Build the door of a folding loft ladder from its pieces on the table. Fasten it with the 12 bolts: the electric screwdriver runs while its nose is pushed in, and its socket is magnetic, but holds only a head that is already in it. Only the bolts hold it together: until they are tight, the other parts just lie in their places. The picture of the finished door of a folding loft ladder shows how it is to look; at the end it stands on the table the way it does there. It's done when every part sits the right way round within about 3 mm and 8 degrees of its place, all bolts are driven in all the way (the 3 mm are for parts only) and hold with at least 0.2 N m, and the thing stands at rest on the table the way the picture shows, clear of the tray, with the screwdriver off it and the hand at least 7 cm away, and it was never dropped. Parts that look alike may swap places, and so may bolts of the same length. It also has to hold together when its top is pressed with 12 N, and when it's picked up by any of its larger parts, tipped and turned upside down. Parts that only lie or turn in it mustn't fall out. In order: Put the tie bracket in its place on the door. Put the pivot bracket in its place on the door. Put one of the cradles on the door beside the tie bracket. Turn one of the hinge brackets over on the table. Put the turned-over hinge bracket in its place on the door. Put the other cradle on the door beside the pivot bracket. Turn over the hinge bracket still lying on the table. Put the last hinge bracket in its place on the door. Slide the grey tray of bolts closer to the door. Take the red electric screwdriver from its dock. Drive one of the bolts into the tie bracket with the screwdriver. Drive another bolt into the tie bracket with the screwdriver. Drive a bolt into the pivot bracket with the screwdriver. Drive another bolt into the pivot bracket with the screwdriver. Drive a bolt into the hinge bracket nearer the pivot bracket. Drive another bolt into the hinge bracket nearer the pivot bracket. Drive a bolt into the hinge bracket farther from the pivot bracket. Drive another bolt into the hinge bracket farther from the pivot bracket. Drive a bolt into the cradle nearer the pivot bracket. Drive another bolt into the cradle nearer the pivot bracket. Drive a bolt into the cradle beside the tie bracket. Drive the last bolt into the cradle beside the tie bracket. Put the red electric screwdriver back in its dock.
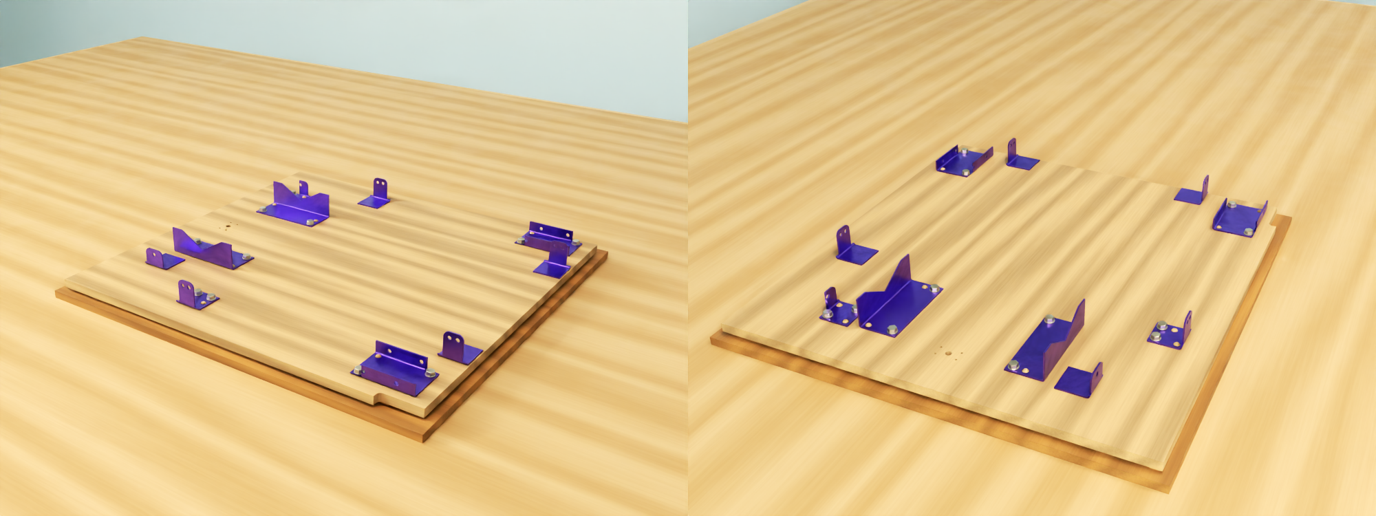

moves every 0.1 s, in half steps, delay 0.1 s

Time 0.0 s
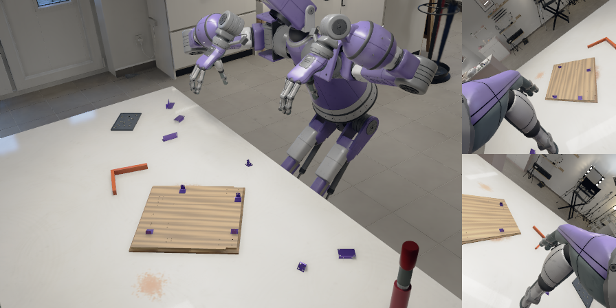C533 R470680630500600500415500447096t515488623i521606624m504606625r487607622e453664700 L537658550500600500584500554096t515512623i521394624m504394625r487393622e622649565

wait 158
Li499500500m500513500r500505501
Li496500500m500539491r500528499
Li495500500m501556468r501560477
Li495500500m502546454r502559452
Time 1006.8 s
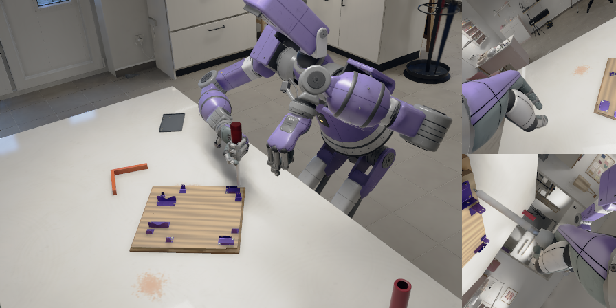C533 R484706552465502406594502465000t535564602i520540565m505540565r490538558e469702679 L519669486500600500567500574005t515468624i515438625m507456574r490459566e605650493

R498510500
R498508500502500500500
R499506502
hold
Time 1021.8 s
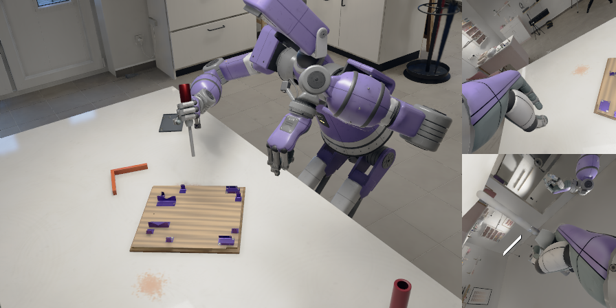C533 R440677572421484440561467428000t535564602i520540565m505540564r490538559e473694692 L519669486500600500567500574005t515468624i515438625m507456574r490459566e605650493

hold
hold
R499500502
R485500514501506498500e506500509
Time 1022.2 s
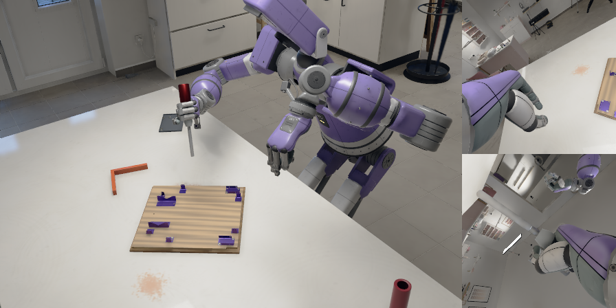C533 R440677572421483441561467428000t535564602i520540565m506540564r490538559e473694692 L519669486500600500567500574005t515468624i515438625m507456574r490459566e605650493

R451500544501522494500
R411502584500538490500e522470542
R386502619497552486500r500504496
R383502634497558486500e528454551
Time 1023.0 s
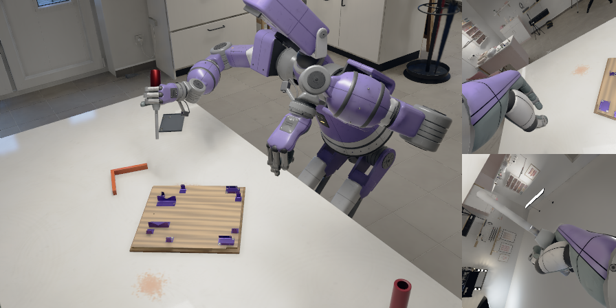C533 R407677610401493491511459409000t535564602i520540565m506540564r490538558e481682706 L519669486500600500567500574005t515468624i515438625m507456574r490459566e605651493

R480494539497518497500e505490505
hold
R500500502
hold
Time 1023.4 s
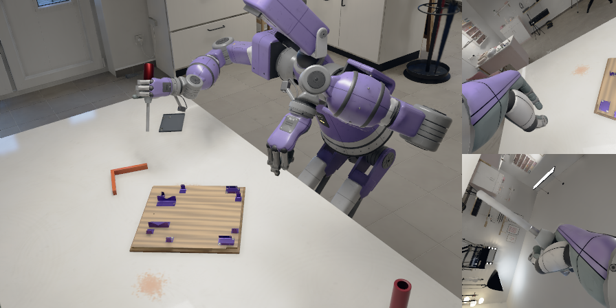C533 R402676621400496506497458409000t535564602i520540565m505540564r490538558e482679708 L519669486500600500567500574005t515468624i515438625m507456574r490459566e605650493

R500498500500502498500
Rm500508495
R499498502r499504497
R494498510501504498500
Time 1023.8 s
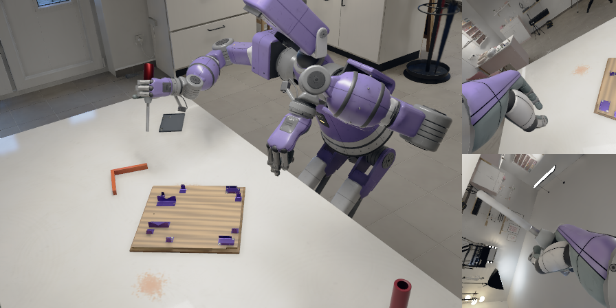C533 R402676621400496507496458410000t535564602i520540565m505540564r490538558e482679708 L519669486500600500567500574005t515468624i515438625m507456574r490459566e605650493

R490498519505508497500
R484496528507514494500e503488505
R480496539508518492500e506492507
R478498548510522489500m501508495e506486507
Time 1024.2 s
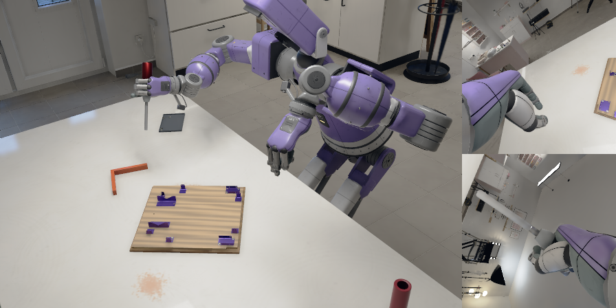C533 R400676624401498512490460409000t535564602i520540565m505540564r490538558e482677709 L519669486500600500567500574005t515468624i515438625m507456574r490459566e605650493

R479500550510522489500e504480507
R479498550508522490500 Le502494501
R480504554509524488500e510498506
R480498566511526487500e514514507
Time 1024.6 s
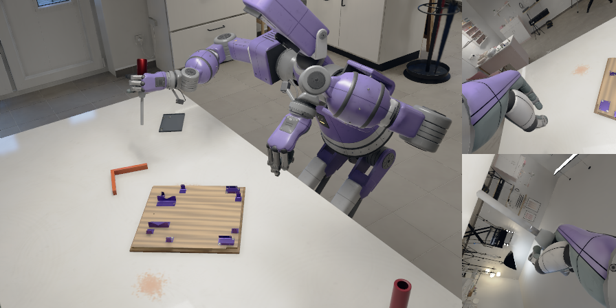C533 R395677635404503527473468409000t535564602i520540565m506540564r490538558e483674710 L519669486500600500567500574005t515468624i515438625m507456574r490459566e605651493

R481510587514532482500
R484512600515538478500e519514512
R489508613515540474500m499508495e521504512
R496514616514538470500e524498513
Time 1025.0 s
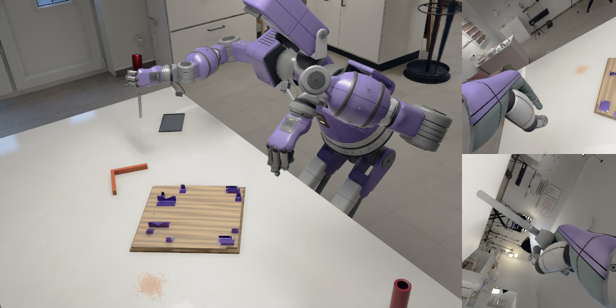C533 R391678653413510548451481415000t535564602i520540565m506540564r490538558e487678712 L519669486500600500567500574005t515468624i515438625m507456574r490459566e605650493

R505514610512534471500e524498515
R514510606510532471500e524494517
R520508596508526473500e526494516
R523502583507520476500e526492515
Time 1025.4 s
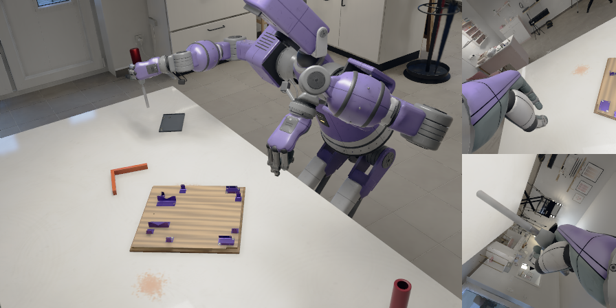C533 R393682678431520569429501429000t535564602i520540565m505540564r490538559e493678715 L519670486500600500567500574005t515468624i515438625m507456574r490459566e605650494

R525500574505516476500r500503496e526490515
R525498564503514479500e524490513
R524494552502510483500e521488512
R522492540501506485500
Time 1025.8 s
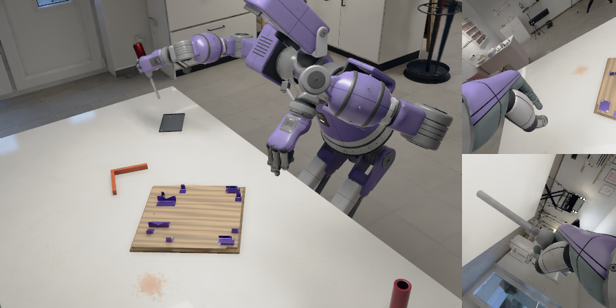C533 R398682694443527578423517438000t535564602i520540565m505540564r490538558e498677719 L519669486500600500567500574005t515468624i515438625m507456574r490459566e605649494

R520492532501504487500e517490510
R514490524500502492500m501508495
R509494514501502494500
R506494507
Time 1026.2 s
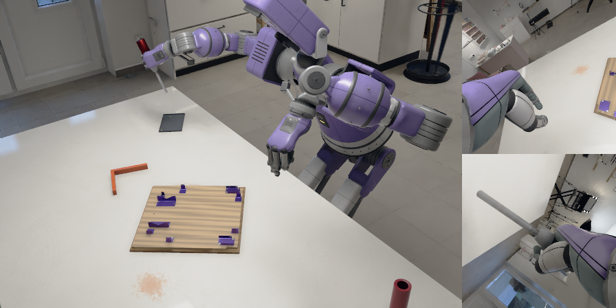C533 R403681701448531580423524441000t535564602i520540565m505540564r490537558e502675721 L519669486500600500567500574005t515468624i515438625m507456574r490459566e605650493

Rr500504497
R500500500
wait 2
Rm499508495
R499504502
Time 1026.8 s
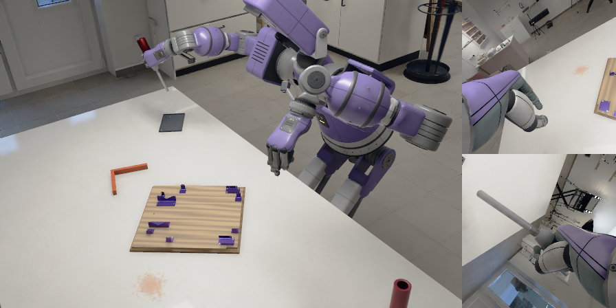C533 R403681702449531580423525441000t535564602i520540565m506540564r490538558e502675721 L519669486500600500567500574005t515468624i515438625m507456574r490459566e605650493

R496514509e507496503
R491534516
R487552525
R481570533
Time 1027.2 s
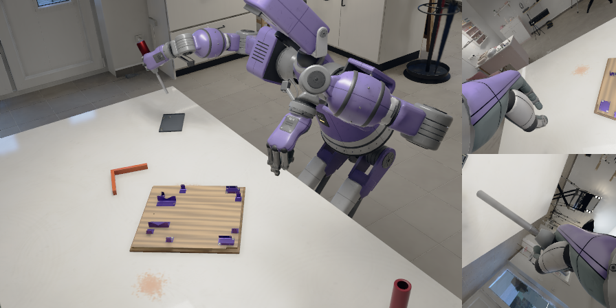C533 R402686705449531580423525441000t535564602i520540565m505540564r490538558e503675721 L519669486500600500567500574005t515468624i515438625m507456574r490459566e605650494

R476582538498498500500
R475590541r499504497
R472590539
R475578535e489498496
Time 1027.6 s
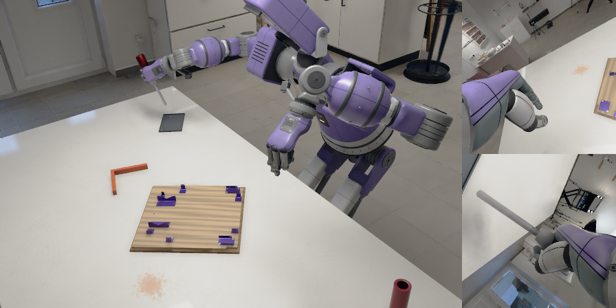C533 R396703713449531580423525441000t535564602i520540565m505540564r490538558e505677721 L519669486500600500567500574005t515468624i515438625m507456574r490459566e605650494

R482564527
R490544517
R494524510496500499500
R499510502
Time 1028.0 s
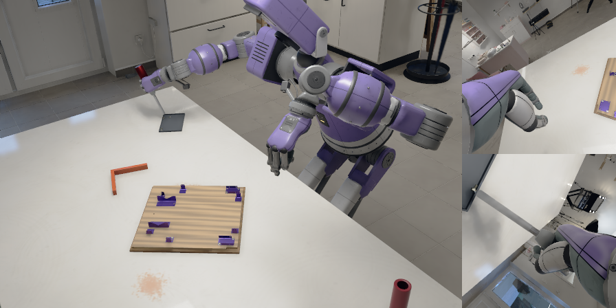C533 R393715718448531580423525441000t535564602i520540565m505540564r490538559e503677720 L519669486500600500567500574005t515468624i515438625m507456574r490459566e605650494

R500502500m501508495
hold
Rr500503496
hold
hold
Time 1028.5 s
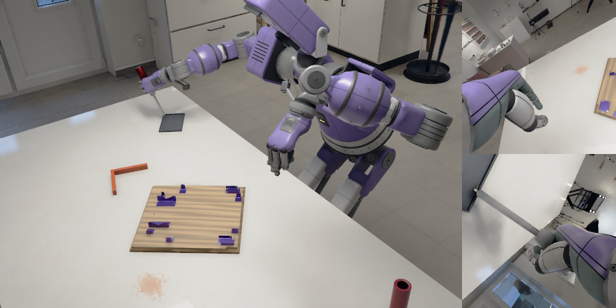C533 R393716718449532580423524441000t535564602i520540565m506540564r490538558e503677720 L519669486500600500567500574005t515468624i515438625m507456574r490459566e605650494

hold
R500498500500500500500
Rm499508495
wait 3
R501500498
hold
Rr499504497
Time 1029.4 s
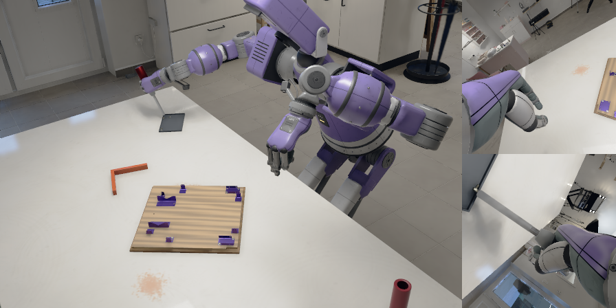C533 R393716718449532580423525441000t535564602i520540565m505540564r490537558e503677720 L519669486500600500567500574005t515468624i515438625m507456574r490459566e605650494

R500498500
hold
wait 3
R508498500499500506500
R514494499499500513500m501508495
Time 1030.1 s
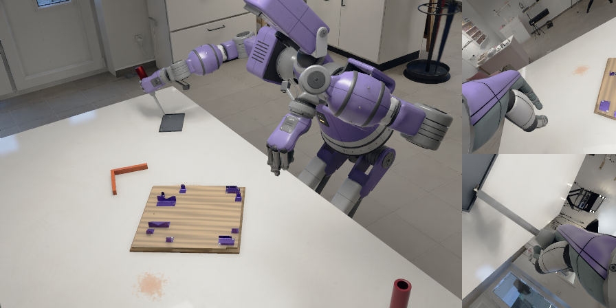C533 R393716718449531580423524441000t535564602i520540565m505540564r490538558e503677720 L519669486500600500567500574005t515468624i515438625m507456574r490459566e605650494

R522494499499500521500
R526492498500500525500e540534505
R528494498500500527500r500503497
R528492498502500526500
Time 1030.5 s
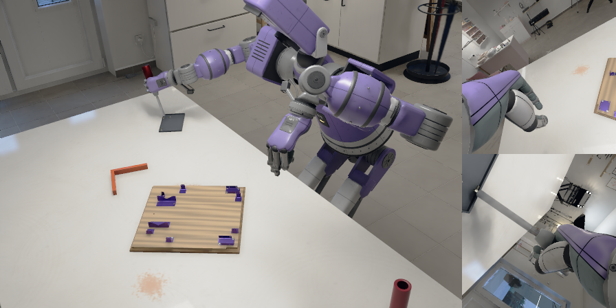C533 R397715718444523580420512441000t535564602i520540565m506540564r490538558e509683721 L519669486500600500567500574005t515468624i515438625m507456574r490459566e605650494

R528490498500500527500
R527492500500500525500
R520496499501500520500m499508495
R512504499501500514500
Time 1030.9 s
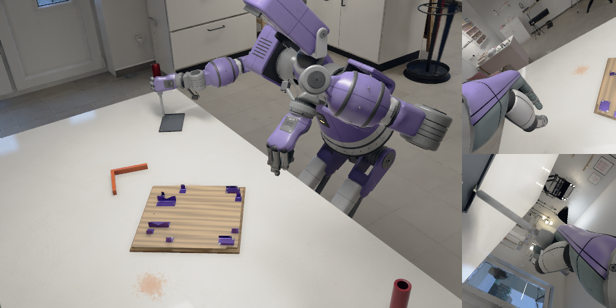C533 R403713718441512580419497441000t535564602i520540565m506540564r490538558e519693720 L519669486500600500567500574005t515468624i515438625m507456574r490459566e605650494

R506506499
R502508501
R502506501i501507494
R502504501500498500500
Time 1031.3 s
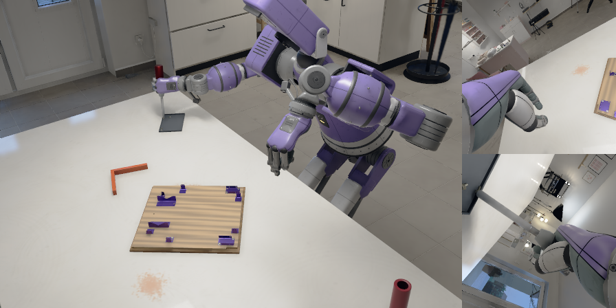C533 R404714718441509580419494441000t535564602i520540565m505540564r490538558e522699718 L519669486500600500567500574005t515468624i515438625m507456574r490459566e605650493

R504502493500494500500
R505502485500490498500
R507502476500486498500
R506500472500484500500
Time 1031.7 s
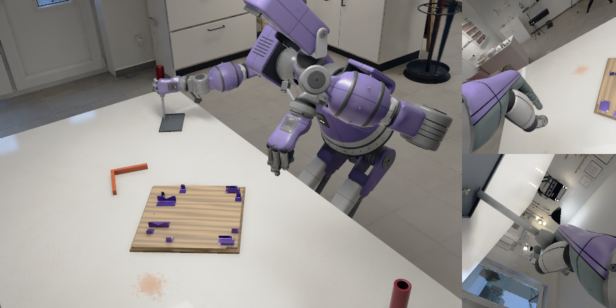C533 R405714716437509577423494437000t535564602i521541565m505540564r490538558e523699718 L519669486500600500567500574005t515468624i515438625m507456574r490459566e605650493

R507500470500482500500
R507502470500482500500i501506493m501508495e513496503
R507502470500484500500
R508502472500484500500
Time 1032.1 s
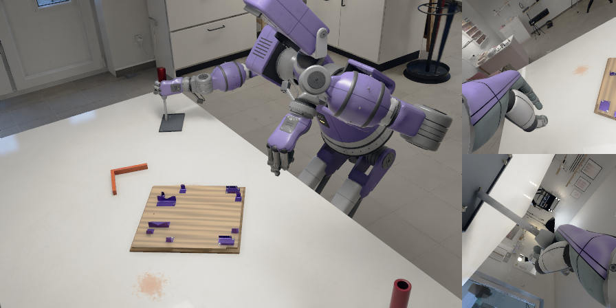C533 R406714709428509568431494428000t535564602i521540565m506540564r490538558e526698718 L519669486500600500567500574005t515468624i515438625m507456574r490459566e605650493

R510502471500482500500
R512502471500482500500
R514502470500482500500
R514500472502482500500
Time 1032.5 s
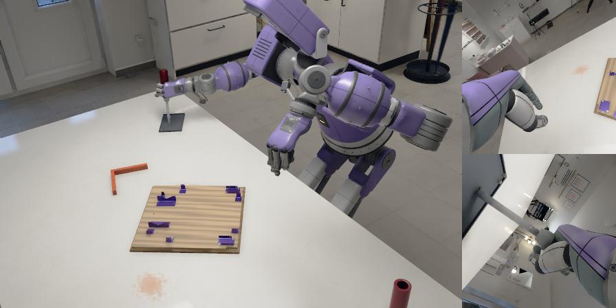C533 R408714703420509559440494420000t535564602i521540565m506540564r490538558e529698719 L519669486500600500567500574005t515468624i515438625m507456574r490459566e605650493

R515502474502484500500m499508495
R517502476500484500500
R517502476500482500500
R519500475500482500500
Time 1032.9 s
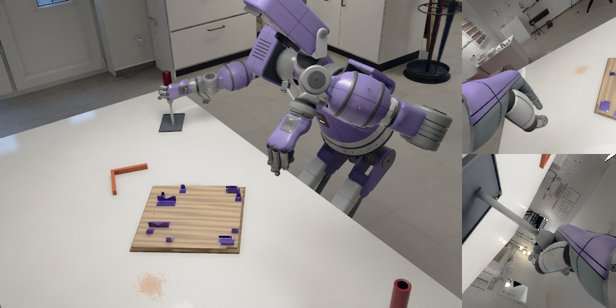C533 R411714697413510549451494413000t535564602i521540565m505540564r490538558e533699718 L519669486500600500567500574005t515468624i515438625m507456574r490459566e605650493

R519500475500482502500
R519500477500482502500
R520502479500484500500
R518502479502486500500i500507493
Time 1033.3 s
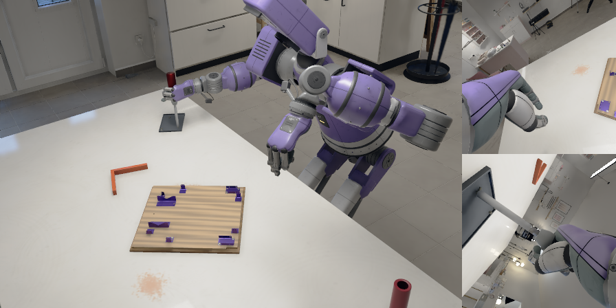C533 R414714691408509537462494408000t535564602i521540565m505540564r490538558e538700717 L519669486500600500567500574005t515468624i515438625m507456574r490459566e605650493

R512502481502490500500
R506502482500494500500
R502502481
R500502484r500504497
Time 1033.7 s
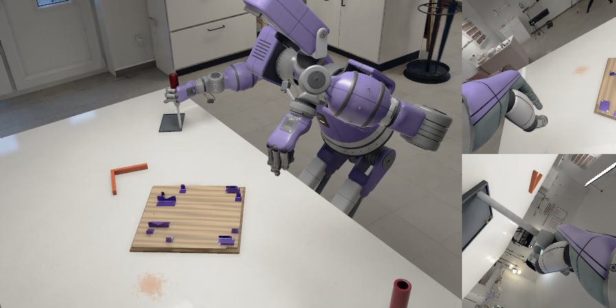C533 R416714687406509532468494405000t535564602i520540565m505540564r490538558e540700717 L519669486500600500567500574005t515468624i515438625m507456574r490459566e605650493

R501502487m501507495
R500500492
R501496496
R501494498i501506493
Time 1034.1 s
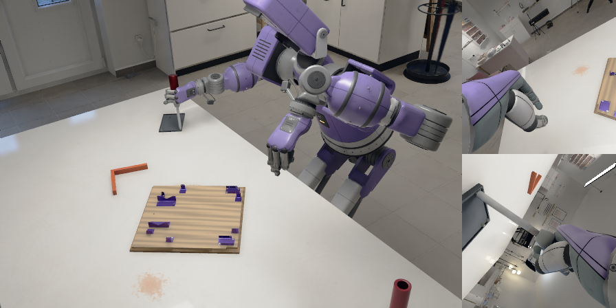C533 R416714685405509531468494405000t535564602i520540565m506540564r490538558e539700717 L519669486500600500567500574005t515468624i515438625m507456574r490459566e605650493

R500490500
R499488502
hold
hold
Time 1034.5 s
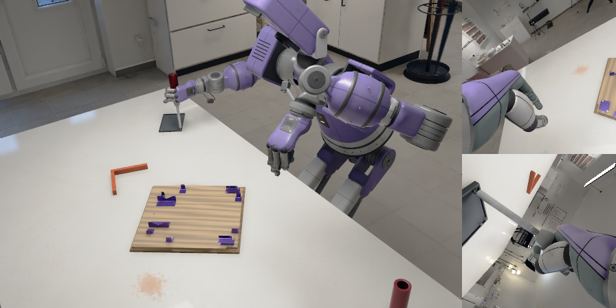C533 R416712685405509531468494405000t535564602i520540565m506540564r490538558e539699718 L519669486500600500567500574005t515468624i515438625m507456574r490459566e605650493

hold
hold
Rm499508495
Rr499503497
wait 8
Rm501508495
hold
hold
hold
hold
Ri500507494
hold
Rr500503497
Rm499508495
hold
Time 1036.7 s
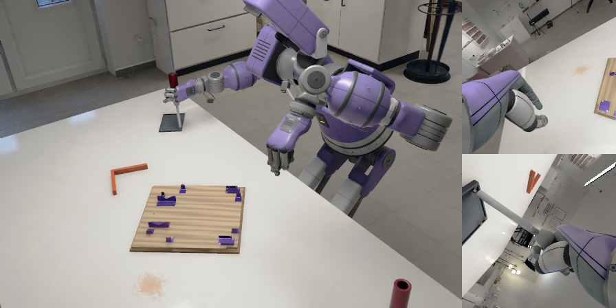C533 R416712685405509531468494405000t535564602i520541565m506540564r490538558e538699718 L519669486500600500567500574005t515468624i515438625m507456574r490459566e605650493

R498498499503502497500
R497496497509508494500
R491498498509518488500i501506493
R484502502509528477500e423390538
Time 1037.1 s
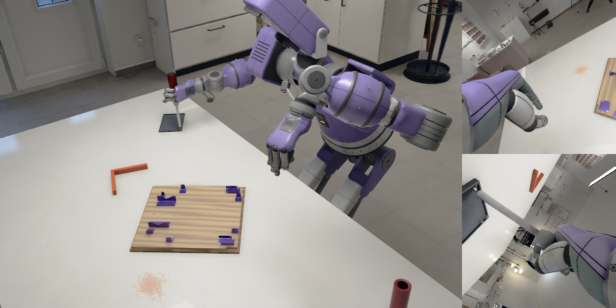C533 R416712685407510536464499407000t535564602i520541565m505540564r490538558e537695720 L519669486500600500567500574005t515468624i515438625m507456574r490459566e605650493

R476508514507540468500
R473514527501550459500
R479522542494558454500m501508495e410454494
R487528550487560452500
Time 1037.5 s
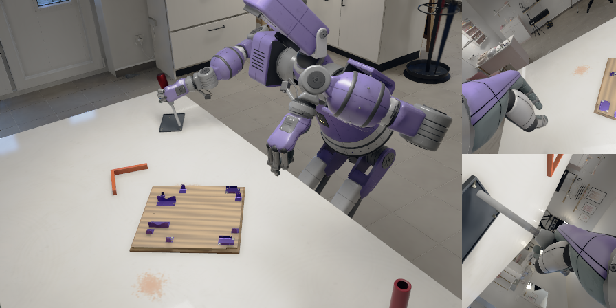C533 R411715690426528561439513421000t535564602i520540565m505540564r490538558e518675725 L519669486500600500567500574005t515468624i515438625m507456574r490459566e605650493

R497534556481560453500
R503540559476562456500
R514540558471562462500
R524540558465562465500
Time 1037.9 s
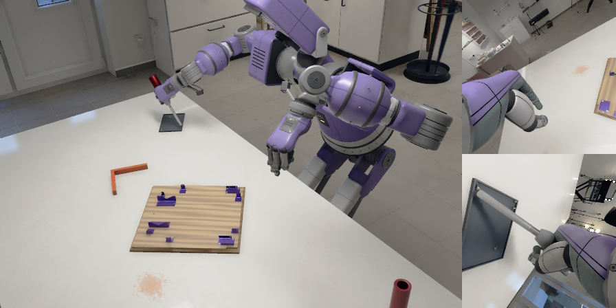C533 R413724703471555578418527450000t535564602i520540565m506540564r490538558e504671722 L519669486500600500567500574005t515468624i515438625m507456574r490459566e605650494

R533542556464560469500
R536542547465554475500
R535538537471544480500m499508495
R528530524476532487500i501507494
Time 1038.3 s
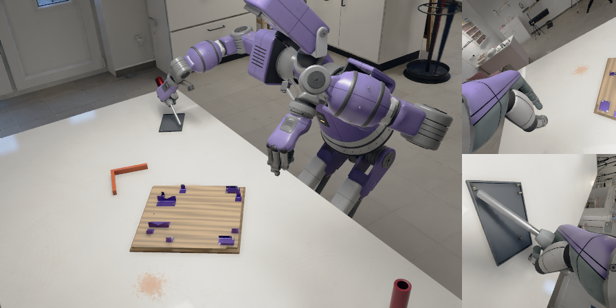C533 R422734713515575565410537478000t535564602i520540565m506540564r490538558e501672720 L519669486500600500567500574005t515468624i515438625m507456574r490459566e605650494

R520522514486520493500
R510514506493510497500
R502506500
R500500498499500502500
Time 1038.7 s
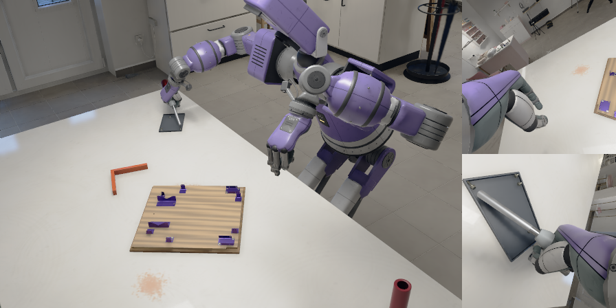C533 R426739715526579555409540487000t535564602i520540565m505540564r490538558e501672720 L519669486500600500567500574005t515468624i515438625m507456574r490459566e605650494

hold
R500498500
hold
hold
hold
Ri501506493m500508496
hold
hold
hold
Rm501508495
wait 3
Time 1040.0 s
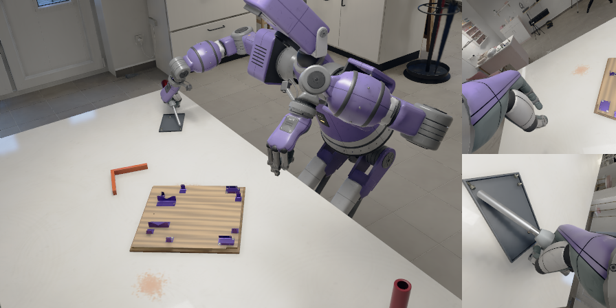C533 R426739715526579555409539486000t535564602i521540565m506540564r490538558e501672720 L519669486500600500567500574005t515468624i515438625m507456574r490459566e605650494

hold
hold
Rm499508495
Ri500506493
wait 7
R500502498498500500500
R498508499496500499500
R497512497496500499500
R499514496496500501500
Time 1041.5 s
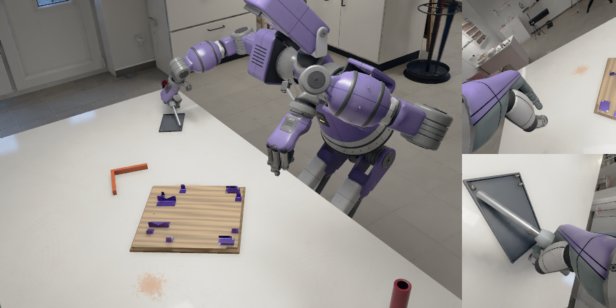C533 R425740715526580554409539486000t535564602i520540565m505540564r490538558e501672720 L519669486500600500567500574005t515468624i515438625m507456574r490459566e605650494

R501512496
R501508498
R501504498
R503504497
